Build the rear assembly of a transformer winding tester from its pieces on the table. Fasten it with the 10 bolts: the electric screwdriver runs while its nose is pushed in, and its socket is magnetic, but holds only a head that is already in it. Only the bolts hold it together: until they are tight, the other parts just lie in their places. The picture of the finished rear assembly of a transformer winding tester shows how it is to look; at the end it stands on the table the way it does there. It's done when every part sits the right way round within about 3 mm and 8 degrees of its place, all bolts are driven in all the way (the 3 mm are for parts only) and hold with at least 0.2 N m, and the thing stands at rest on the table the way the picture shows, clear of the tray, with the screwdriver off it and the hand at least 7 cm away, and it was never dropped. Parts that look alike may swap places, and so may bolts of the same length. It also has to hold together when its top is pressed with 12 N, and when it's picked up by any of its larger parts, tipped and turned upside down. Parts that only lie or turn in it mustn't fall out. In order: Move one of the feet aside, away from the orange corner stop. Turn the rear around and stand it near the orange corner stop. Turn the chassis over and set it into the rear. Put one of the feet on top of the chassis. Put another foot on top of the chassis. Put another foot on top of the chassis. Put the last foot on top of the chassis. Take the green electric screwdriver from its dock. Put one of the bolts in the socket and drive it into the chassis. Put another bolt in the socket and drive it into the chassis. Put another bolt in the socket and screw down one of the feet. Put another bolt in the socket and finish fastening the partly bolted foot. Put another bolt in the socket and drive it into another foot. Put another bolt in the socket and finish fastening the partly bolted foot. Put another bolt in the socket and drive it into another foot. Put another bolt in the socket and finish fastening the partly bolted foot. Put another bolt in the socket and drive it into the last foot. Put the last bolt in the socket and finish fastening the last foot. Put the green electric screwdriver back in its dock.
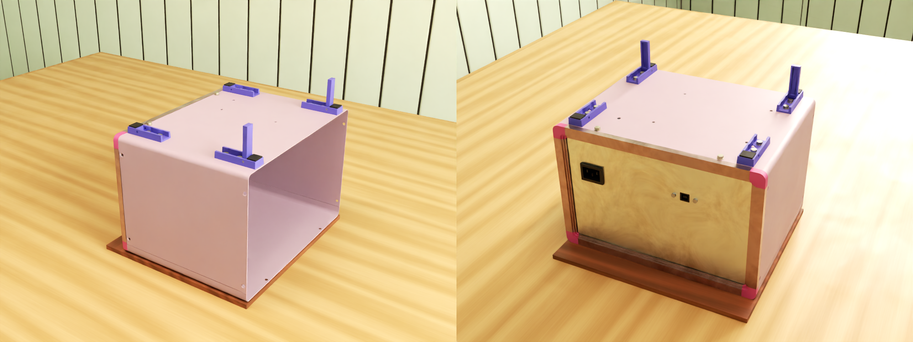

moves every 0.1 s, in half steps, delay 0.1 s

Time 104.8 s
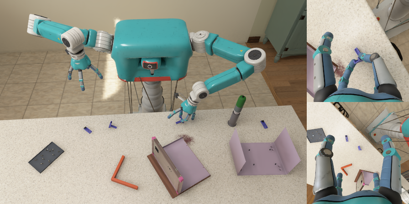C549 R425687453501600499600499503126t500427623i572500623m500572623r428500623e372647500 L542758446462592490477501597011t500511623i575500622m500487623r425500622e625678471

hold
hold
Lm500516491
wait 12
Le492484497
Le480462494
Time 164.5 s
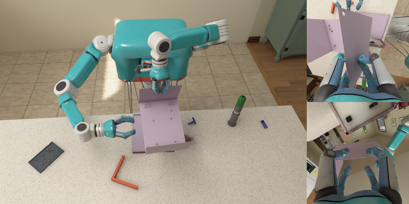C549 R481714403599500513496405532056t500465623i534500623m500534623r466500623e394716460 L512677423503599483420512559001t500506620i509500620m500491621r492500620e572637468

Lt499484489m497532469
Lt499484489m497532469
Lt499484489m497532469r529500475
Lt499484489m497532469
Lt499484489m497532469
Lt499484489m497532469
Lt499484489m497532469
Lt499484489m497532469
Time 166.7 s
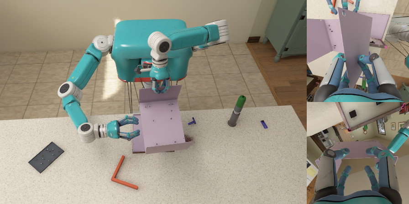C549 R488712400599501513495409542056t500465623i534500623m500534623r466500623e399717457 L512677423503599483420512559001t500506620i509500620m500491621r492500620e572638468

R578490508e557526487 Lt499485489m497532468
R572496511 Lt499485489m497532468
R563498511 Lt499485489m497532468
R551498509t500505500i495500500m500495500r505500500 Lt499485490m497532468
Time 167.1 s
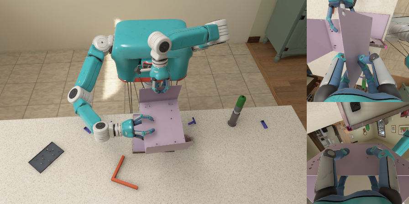C549 R504711401599502513496411545056t500465623i534500623m500534623r466500623e411721454 L512677423503599483420512559001t500506620i509500620m500491621r492500620e571637469

R539498509 Lt499485490m497532468
R525500506t500505500i495500500m500495500r505500500 Lt499485490m497532468
Rt500505500i495500500m500495500r505500500 Lt499485489m497532468
R503498503t500507498i490500497m500490497r510500497 Lt499485490m497532468
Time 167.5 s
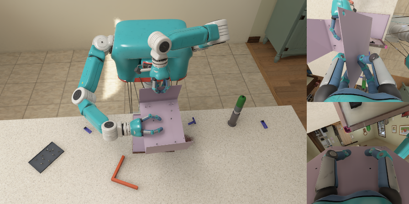C549 R511712402599502513496411545046t500470623i530500623m500530623r470500623e416722452 L512677423503598483420512559001t500506620i509500620m500491621r492500620e571637469

Rt500515494i479500491m500479491r521500491 Lt499485490m497532468
Rt500522489i469500483m500469483r531500483 Lt499485490m497532468
Rt500524486i467500478m500467478r533500478 Lt499485490m497532468
Rt500518490i477500485m500477485r523500485 Lt499485490m497532468
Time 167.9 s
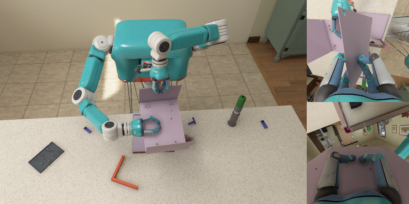C549 R511712402599502513496411545005t500489616i508500614m500508614r492500614e416722452 L512677423503598483420512559001t500506620i509500620m500491621r492500620e571637469

Rt500510495m500480487r520500487 L500494503t499485490m497532468
Lt499485490m497532468r529500477
Ri479500485m500480485r520500485 Lt499485490m497532468
Lt499485490m497532468
Rt500510493r520500484 Lt499485490m497533468
Ri479500484 Lt499485490m497533468
Lt499485490m497533468
Lt499485490m497533468
Lt499485490m497533468
Lt499485490m497533468
Lt499485490m497533468
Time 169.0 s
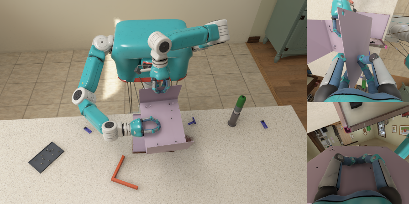C549 R511712402599502513496411545001t500493616i508500616m500507616r493500616e416722452 L512677423503599483420512559001t500506620i509500620m500491621r492500620e571637468

Lt499485489m497533467
Lt499485489m497533467
Lt499485490m497533467
Lt499485490m497533467
Lt499485490m497533467
Lt499485490i470500469m497533467
Lt499485490m497533467
Lt499485490m497533467r528500477
Lt499485490m497533467
Lt499486490i470500471m498532469r527500479
L500496503499500501500t499493496i483500489m498518488r514500492
Lt500501500i500500501m500500501r500500501
Lt500502500i502500500m500499500r498500500
Lt500503500i503500499m500497499r497500500
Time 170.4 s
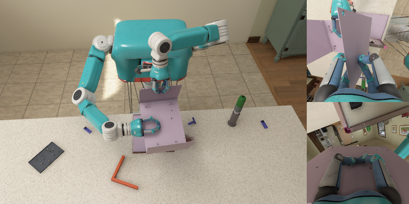C549 R511712402599502513496411545001t500493616i508500616m500507616r493500616e416722453 L512678423502599484420511559002t500506620i510500621m500491621r492500620e572638468

R500492503m500480484 Lt500504500i503500499m500497499r496500500
L499496504t500512501i510500500m500490500r490500501
Lt500518502i519500501m500482501r484500502
Lt500516503i521500502
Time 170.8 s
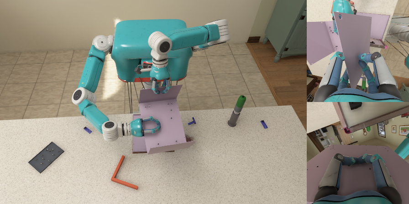C549 R511712402599502514496411545001t500493616i508500616m500507616r493500616e416722453 L512677423502598483420512559012t500512620i515500621m500486621r487500621e572637469

Lt500510502i519500502m500490502r490500502
Li512500501m500497501
Lt500509501i516500500m500492501r490500501
Lt500511500i516500498m500490500r488500500
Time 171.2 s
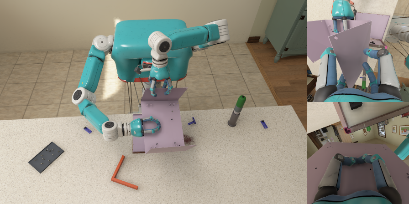C549 R511712402599502513496411545000t500493615i508500616m500507616r494500616e416722452 L512677423502598483420512559043t500527623i536500623m500471623r473500623e572637469

Li505500500m500489500
Li497500501m500494500
Lt500502500i493500501
Lt500499500i498500501m500501500r501500500
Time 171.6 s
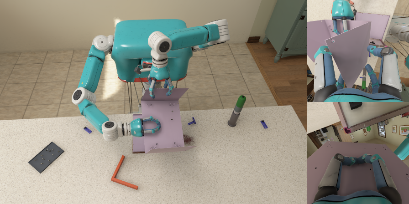C549 R511712402599502513496411545001t500493616i508500616m500507616r494500616e416722452 L512677423502598483420512559063t500538623i546500623m500461623r462500623e572637469

L517490506t500497499i496500499m500505499r505500499
L544482508t500490498i487500498m500515497r515500497
L571472510t500483496i477500495m500524493r524500493e559486518
L587466513t500502501i497500501m500497501r497500501
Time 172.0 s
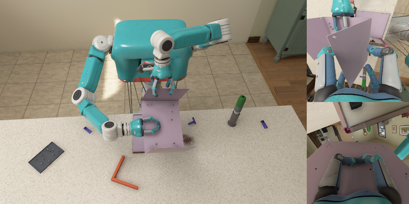C549 R511712402599502513496411545001t500493615i508500616m500507616r494500616e416722452 L516676423502598483420512559055t500535622i540500622m500466622r467500622e576637469

L592464517m500489503
L594466520m500483503
Ri479500483 L594466520i503500500m500492501
L593466518m500498500e566498534
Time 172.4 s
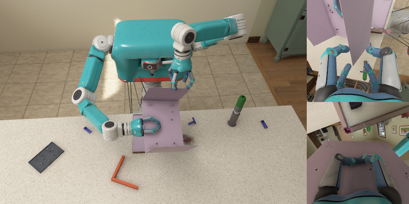C549 R511712402599503513496411545001t500493615i508500616m500507616r494500616e416722452 L536669426502598482420512559058t500535623i536500623m500464624r466500623e592635475

R497480506510500499500 L593474521501506501500m500502500
R493458510525502503500 L593490527501516507500r499500500
R487438513541504508500 L577522528501524510500
R481428512552504511500 L550560529500528511500
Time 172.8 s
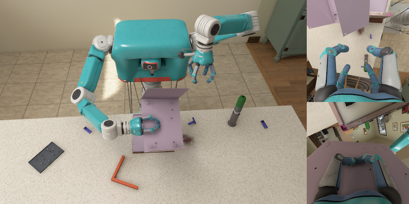C549 R510709403599503513498407537001t500493616i508500616m500507616r494500616e414720452 L556665430498599483423510563060t500536623i537500623m500463624r464500623e608637483

R476428515559504509500e468462498 L524586527500526511500e567544527
R471432519561506511500 L510596524500522511500
R468440528562506512500e460474508 L502596523500520508500
R464448532561506511500 L501592521500518508500
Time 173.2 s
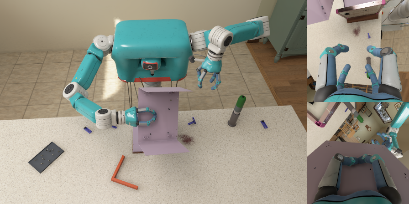C549 R506695405599506511507400495001t500493616i507500617m500507617r494500616e406711452 L563682436487598484436504577060t500536623i537500623m500463624r463500623e623646488

R463460531562506509500 L500594520500516508500e532534510
R461462529562508509500m500479483e456476518 L497596517497516508500
R461470529561508511500 L495598518497516508500
R461478529561508511500e461490521 L494602520497516508500
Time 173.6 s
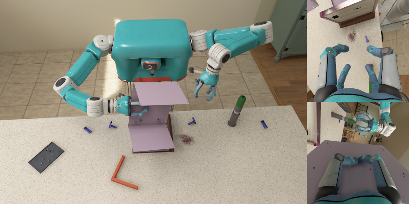C549 R498686411599510510514414450001t500493615i507500616m500507617r494500616e397705455 L562703439479597485446501584060t500536623i537500623m500463624r463500623e630654490

R461480529561510508500 L491600517497516508500
R463488531561510508500e461498526 L490598515497518508500
R461498529561510508500 L493594515497518508500
R463504528559512509500e461500529 L498590518496518510500
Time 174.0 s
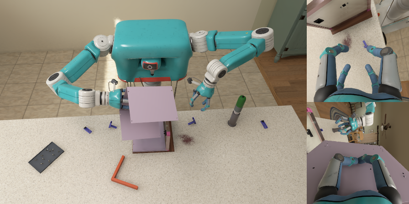C549 R489684417599514508515447417001t500493616i507500616m500507617r494500616e388702460 L560726442472595487457500590060t500536623i537500623m500463624r463500623e634663489

R466512528559512509500 L501578516496518510500e510532499
R471520528561512508500e470508529 L500564508496516510500
R474530525561512508500 L499548501496512507500
R478538521561514508500e474510528 L500536500
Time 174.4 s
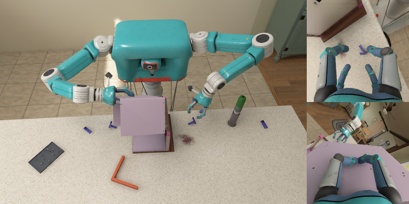C549 R482687423598518507509491401001t500493616i507500616m500507617r494500616e380702466 L560743445463592488470500595060t500536623i537500623m500463624r463500623e636670488

R484544518561514508500e480518525 L501522501
R487548515559514507500
R490552513556514507500
R497558511556514507500
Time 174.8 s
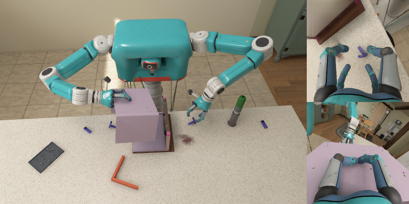C549 R478698426597522506497536407001t500493615i507500616m500507617r494500616e375705472 L559749444462592488472501596060t500536623i537500623m500463624r463500623e636672487

R506558509548512506500 L500496503
R511550506535510505500
R513540504520506503500
R510530504
